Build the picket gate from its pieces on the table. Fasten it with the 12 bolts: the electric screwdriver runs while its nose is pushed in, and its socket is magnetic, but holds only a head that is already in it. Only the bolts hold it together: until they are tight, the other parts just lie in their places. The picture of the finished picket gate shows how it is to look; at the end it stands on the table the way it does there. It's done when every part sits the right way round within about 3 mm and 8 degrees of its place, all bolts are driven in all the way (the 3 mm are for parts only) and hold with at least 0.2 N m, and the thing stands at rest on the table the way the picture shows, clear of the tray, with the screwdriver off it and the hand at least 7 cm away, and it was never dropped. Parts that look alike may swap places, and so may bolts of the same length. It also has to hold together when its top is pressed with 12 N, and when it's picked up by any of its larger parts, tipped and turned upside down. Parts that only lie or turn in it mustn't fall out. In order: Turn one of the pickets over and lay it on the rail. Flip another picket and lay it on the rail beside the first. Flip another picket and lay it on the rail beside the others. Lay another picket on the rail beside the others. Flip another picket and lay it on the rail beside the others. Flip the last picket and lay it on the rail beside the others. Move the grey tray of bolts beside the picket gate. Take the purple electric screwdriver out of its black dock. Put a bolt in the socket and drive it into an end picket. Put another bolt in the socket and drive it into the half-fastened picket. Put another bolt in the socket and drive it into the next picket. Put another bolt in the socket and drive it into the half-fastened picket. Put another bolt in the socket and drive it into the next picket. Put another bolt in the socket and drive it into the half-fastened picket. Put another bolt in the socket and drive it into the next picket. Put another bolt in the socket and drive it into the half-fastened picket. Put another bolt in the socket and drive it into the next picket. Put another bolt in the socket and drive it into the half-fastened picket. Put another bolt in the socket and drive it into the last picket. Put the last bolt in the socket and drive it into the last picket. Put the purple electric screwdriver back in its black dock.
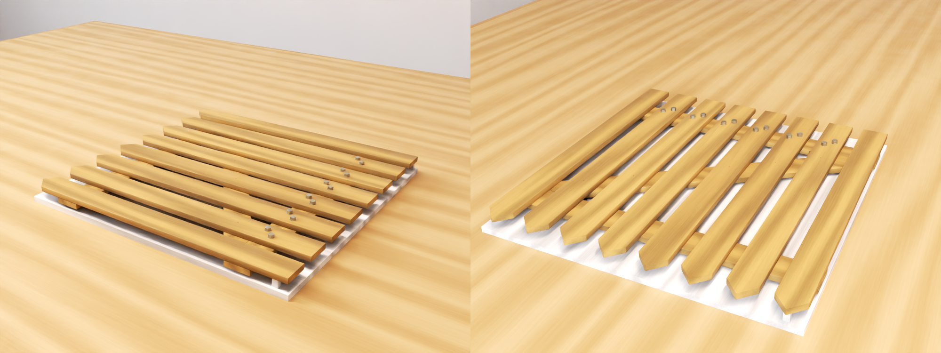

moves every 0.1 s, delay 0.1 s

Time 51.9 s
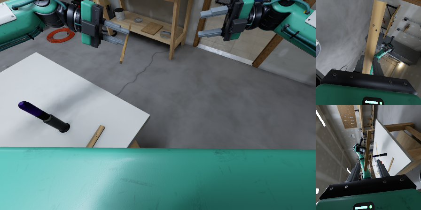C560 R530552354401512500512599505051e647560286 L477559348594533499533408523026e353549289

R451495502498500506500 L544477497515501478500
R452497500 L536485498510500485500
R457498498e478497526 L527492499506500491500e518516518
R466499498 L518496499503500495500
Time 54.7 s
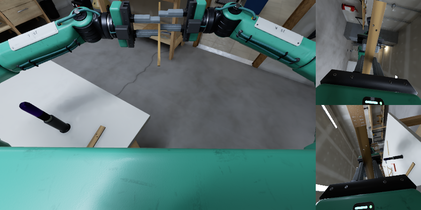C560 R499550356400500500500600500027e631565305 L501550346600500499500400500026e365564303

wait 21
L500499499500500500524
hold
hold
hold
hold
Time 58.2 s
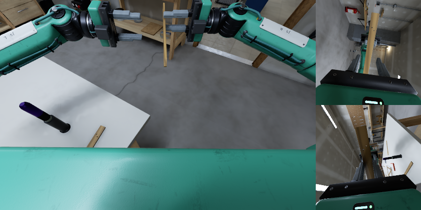C560 R504551355400500500500600500027e634565302 L484552346600506500506400495050e357564293

R505499499 L451514491516504524500
L451517491518506528500
L452517490518507529500
L450518490518509530500
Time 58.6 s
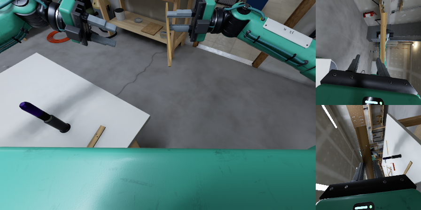C560 R506551356400500500500600500027e635565301 L463558343592540499538412472050e348555281

L448518491517512531500e494485486
Re500499501 L447518491516514531500
L447517490514515530500
L448515489512516530500
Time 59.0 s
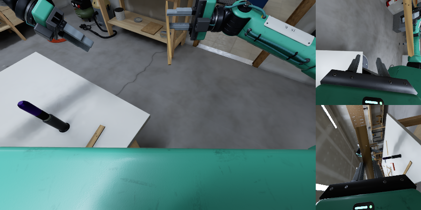C560 R506549356400500500500600500027e635564301 L441564339567575500563444446050e345548273

L447515488510517531500
L446514488509519531500
L447514489507519530500
L452512491504517527500
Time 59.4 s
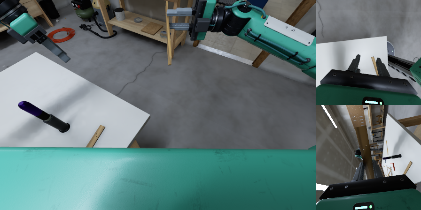C560 R506549356400500500500600500027e635564301 L418571335530596501563481424050e343546269

L461509493502514522500e499496497
L473505494501511516500
L485502496500507510500
L494501497
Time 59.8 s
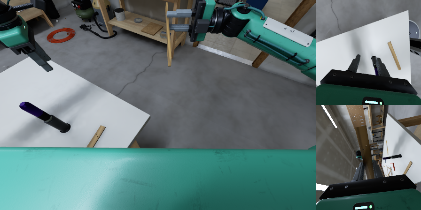C560 R506550356400500500500600500027e635564301 L404575332502600501551499414050e342546266

hold
L501499499
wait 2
B500500501
B499501507
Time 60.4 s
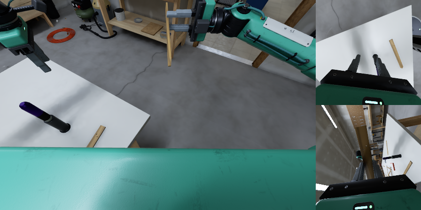C560 R506550356400500500500600500027e635564301 L403576332500600500550500413050e342546266

B497503519
B495506532
L499499498501500500500 B493508543
B491510554
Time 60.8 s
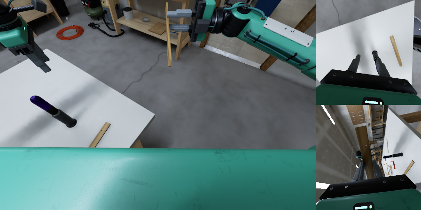C560 R506550355400500500500600500027e636564299 L402575332500600500550500413050e343546268

B489511564
B488513571
B487513576
B487514579
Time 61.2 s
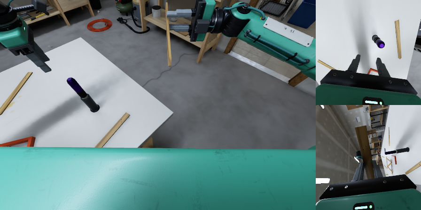C560 R506550355400500500500600500027e638564298 L403575332500600501550501413050e345546271

B487514579
B487514578
B487513574
B489512568
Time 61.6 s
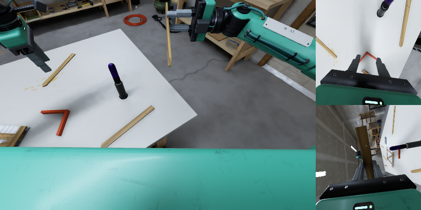C560 R506550356400500500500600500027e638564298 L403576332500600501549501413050e345546271

B490510560
B492508550
L502499499 B494507539
B496505526
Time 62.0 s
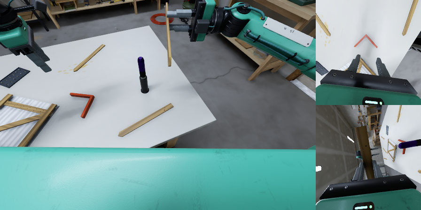C560 R506550356400500500500600500027e637564300 L403576332500600501549501413050e344546269

B498503513
B499502508
B500503514
B500506526
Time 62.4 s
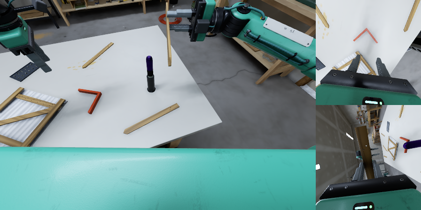C560 R506550356400500500500600500027e635564301 L403576332500600501549501413050e343546267

B500509538
B500512549
B499515559
B499517568
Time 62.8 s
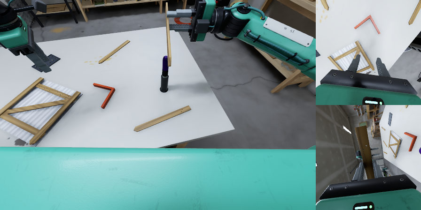C560 R506550356400500500500600500027e637564298 L403576332500600501550501413050e344546269

B499518574
B499518578
B498519580
B499519579
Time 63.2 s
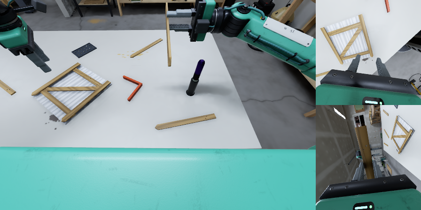C560 R506550355400500500500600500027e639564297 L403576332500600501550501413050e345546270

B499519576
B499517571
B499515564
B499513555
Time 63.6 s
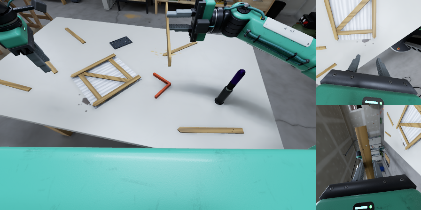C560 R506550356400500500500600500027e638564298 L403576332500600501549500413050e345546269

B499511545
B500508533
B500505519
B500502509
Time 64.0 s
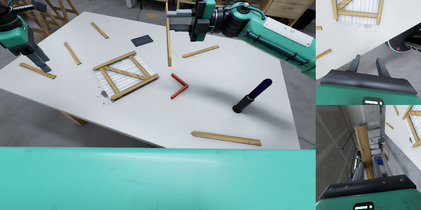C560 R506550356400500500500600500027e637564300 L403576332500600501549501413050e344546267

B501502509
B503503519
B505506532
B507508544
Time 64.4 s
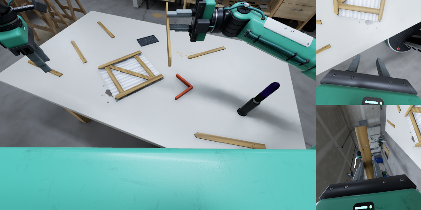C560 R506550356400500500500600500027e636564299 L403575332500600501549501413050e343546268

B508511554
B509512564
B510513570
B511514576
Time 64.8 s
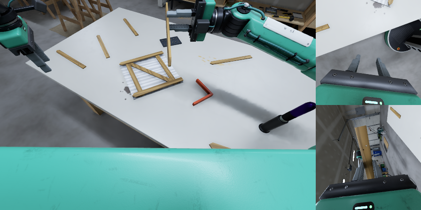C560 R506550356400500500500600500027e638564297 L403576332500600501550501413050e344546269

B511516579
B511516581
B511515579
B511514575
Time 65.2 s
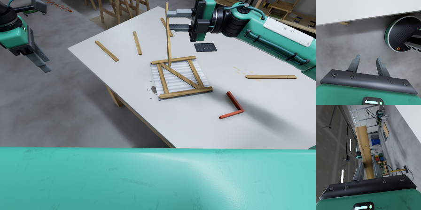C560 R506550356400500500500600500027e638564296 L403576332500600501550501413050e345546270

B510513568
B509512561
B508510552
B506508541
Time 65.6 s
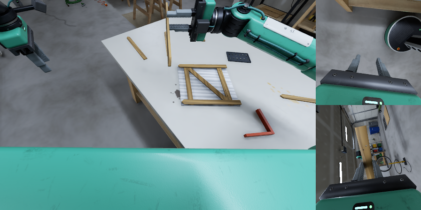C560 R506550355400500500500600500027e637564298 L403576332500600501549501413050e344546268

B504505529
B502503516
hold
hold
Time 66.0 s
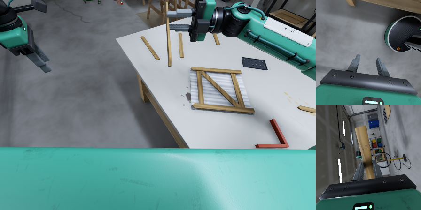C560 R506550356400500500500600500027e636564301 L403576332500600501549501413050e343546266

hold
hold
hold
hold
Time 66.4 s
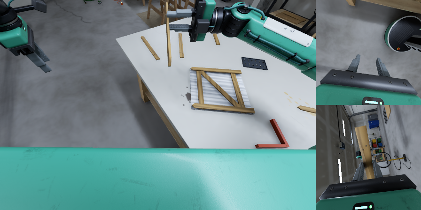C560 R506550356400500500500600500027e635564301 L403576332500600501549501413050e342546266

hold
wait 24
R502500499499500499500
R505504500497500496500
R511510502494500492500
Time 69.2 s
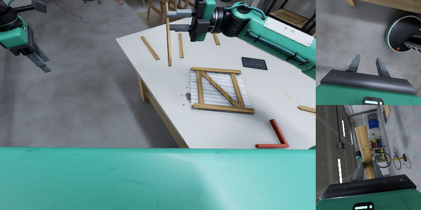C560 R506551356400502500502600499027e635564301 L403576332500600501549501413050e342546266

R519519505490501486500
R526527507486502480500
R533532508483504475500
R538535509482506472500
